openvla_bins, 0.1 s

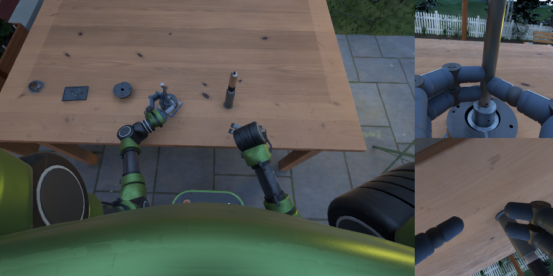R 141 -27 819, -21 -20 96, -91 -31 -27, 40, tips 0 -29 129, 12 28 130, -12 28 131. L -180 -189 859, 29 -91 29, 96 27 -11, 2, tips 0 11 129, 12 -8 130, -12 -8 131. Base. Camera 825, 0 -36 -93

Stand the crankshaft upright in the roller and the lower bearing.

128 128 128 128 128 128 81 128 128 128 128 128 128 128 128 128 128 129 129 128 128 128 0 128 128 128 128 128 128 128 128 128 128 128 128
